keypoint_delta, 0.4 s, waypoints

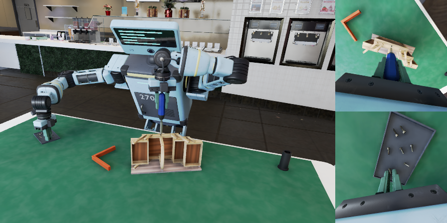R -633 611 1063, 0 100 0, 23 0 97, 9. L -14 340 900, 0 100 1, 98 0 21, 28. Base. Camera 1386, 1 38 93, 100 -3 0

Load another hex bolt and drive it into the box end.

R500501500499501496501501505 L499501501473500493528500504 B500500500
